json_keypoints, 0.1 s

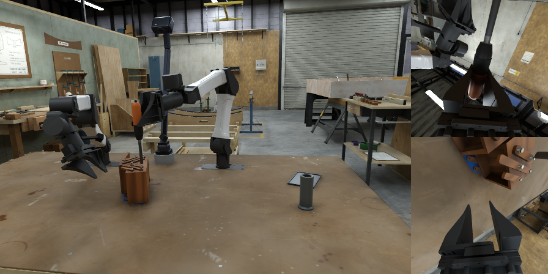R 499 -57 116, 10 51 -85, -6 86 51, 40. L 442 64 267, 84 -52 -12, 52 85 -2, 29. Camera 1331 450 419, -96 -17 -21, -17 99 -3
{"right": {"points": [487.3, -118.7, 218.1, 500.8, -83.0, 100.4, 497.0, -31.3, 131.0]}, "left": {"points": [340.9, 127.1, 281.2, 455.2, 85.4, 266.7, 429.3, 43.3, 267.7]}}

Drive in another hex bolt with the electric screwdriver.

{"right": {"points": [487.2, -118.6, 218.2, 500.8, -82.9, 100.5, 497.0, -31.2, 131.2]}, "left": {"points": [344.8, 129.1, 280.5, 457.6, 85.7, 267.1, 437.7, 51.7, 267.3]}}
